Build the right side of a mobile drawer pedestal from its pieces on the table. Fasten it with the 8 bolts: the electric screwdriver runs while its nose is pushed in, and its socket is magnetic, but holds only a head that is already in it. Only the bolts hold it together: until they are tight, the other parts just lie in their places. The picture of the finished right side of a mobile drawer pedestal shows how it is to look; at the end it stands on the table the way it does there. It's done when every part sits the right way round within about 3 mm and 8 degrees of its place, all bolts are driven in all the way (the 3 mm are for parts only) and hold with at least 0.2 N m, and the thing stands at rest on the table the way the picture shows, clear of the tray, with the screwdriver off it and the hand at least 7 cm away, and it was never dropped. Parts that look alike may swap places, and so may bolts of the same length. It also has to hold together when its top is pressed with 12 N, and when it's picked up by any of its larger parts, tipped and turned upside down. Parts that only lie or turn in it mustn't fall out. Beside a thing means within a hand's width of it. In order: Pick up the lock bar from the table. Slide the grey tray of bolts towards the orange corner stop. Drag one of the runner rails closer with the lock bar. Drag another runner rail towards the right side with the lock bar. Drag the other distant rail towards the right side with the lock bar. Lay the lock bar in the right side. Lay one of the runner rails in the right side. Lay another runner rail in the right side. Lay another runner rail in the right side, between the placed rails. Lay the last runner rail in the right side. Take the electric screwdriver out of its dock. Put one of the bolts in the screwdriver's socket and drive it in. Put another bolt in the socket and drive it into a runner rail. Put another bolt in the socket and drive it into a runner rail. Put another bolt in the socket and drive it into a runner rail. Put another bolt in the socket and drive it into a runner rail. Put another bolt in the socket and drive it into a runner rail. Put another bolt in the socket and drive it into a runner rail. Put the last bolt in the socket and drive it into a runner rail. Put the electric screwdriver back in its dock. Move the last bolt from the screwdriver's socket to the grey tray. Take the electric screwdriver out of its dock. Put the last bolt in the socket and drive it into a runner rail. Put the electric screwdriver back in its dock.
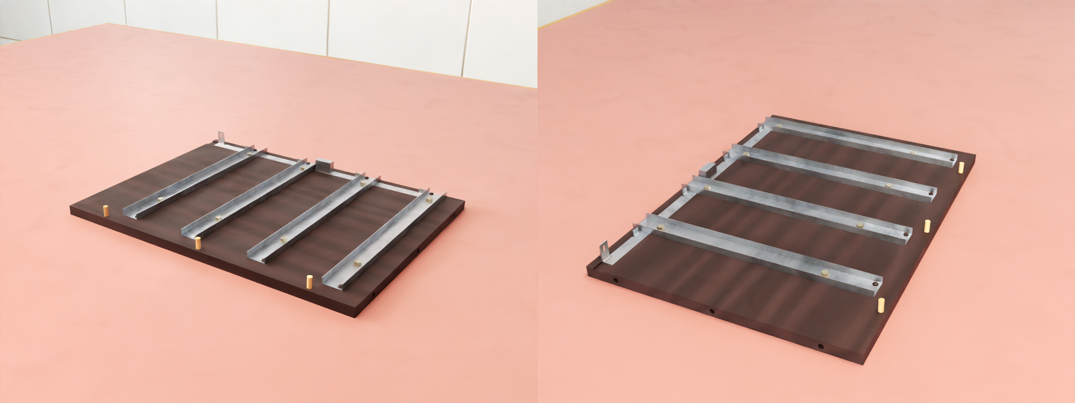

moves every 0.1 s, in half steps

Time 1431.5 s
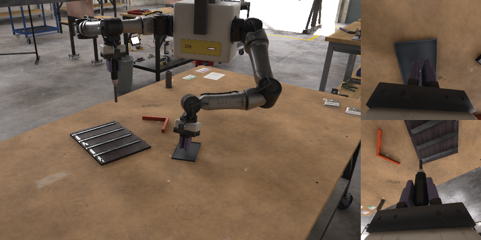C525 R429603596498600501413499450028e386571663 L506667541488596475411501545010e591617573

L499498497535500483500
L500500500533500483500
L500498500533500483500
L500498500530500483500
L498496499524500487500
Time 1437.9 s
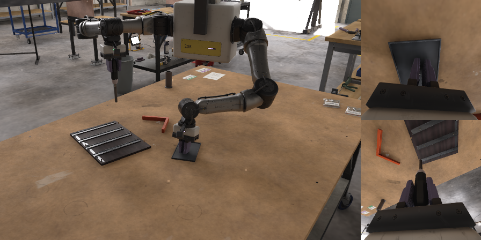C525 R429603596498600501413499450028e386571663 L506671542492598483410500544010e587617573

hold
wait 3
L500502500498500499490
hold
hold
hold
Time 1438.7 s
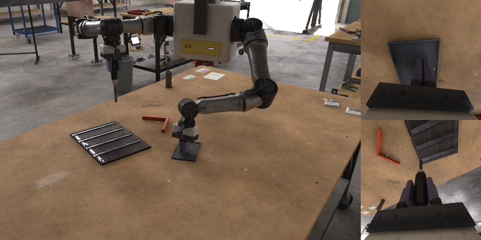C525 R429603596498600501413499450028e386571663 L506672542492598483410501544002e587617573

hold
hold
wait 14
R505500498498500499500 L500496500
R517504493493500497500 L500482500
R535508483488500492500 L500466500502496501500
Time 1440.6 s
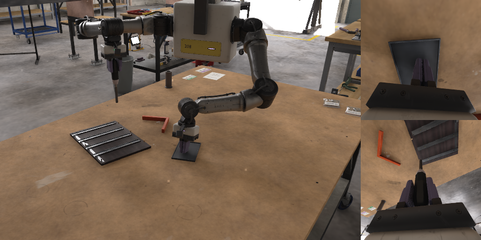C525 R431603595499600499413499450028e386571663 L506670542493598483410501544002e587617573

R555514473483500489500 L500456500508490502500
R572518466479500488500 L499456502515480501500
R580520463476500486500 L500466504522470500500
R584518460474500485500 L497478507530460501500
R585514461472500484500 L491490509538452500500
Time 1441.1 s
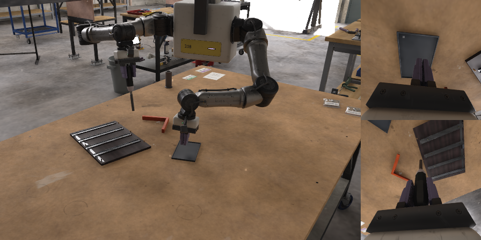C525 R448608587510598480413499450028e389577655 L506661543494600497403495524002e586615572

R588510460472500484500e521522461 L485494508542446500500
R586510459472500484500 L479494507544444501500e467506504
R584508460472500484500 L475494506543444503500
R579504465475500483500 L470496501539446501500
R567500472478500485500 L471500499535454501500
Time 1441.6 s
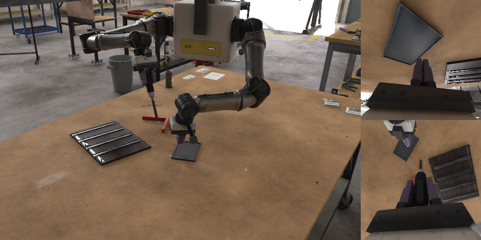C525 R470610577523588458413499451028e396584645 L501660545486594530404494472002e577617573

R549498481483500489500 L472498498529462501500
R529498490489500495500 L475490501521470501500
L477476511513482500500
R503500499 L481466517506490501500
R500498500 L485466517
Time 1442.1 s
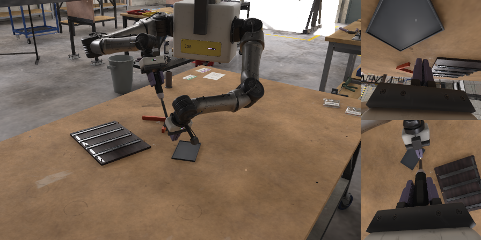C525 R477610574527583451413500451028e398587642 L495656547477588541413501450002e572617574

L491476514
R500498500498500499500 L497488507
hold
hold
hold
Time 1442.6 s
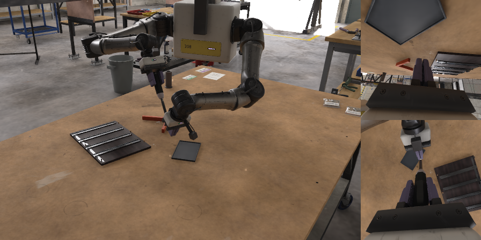C525 R478610574528582451413500451028e398587642 L494653549477588541414500450002e572617574

hold
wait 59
L500498500505500503500
L497496501511500505500
L496492505518500509500
L494488508523500513500
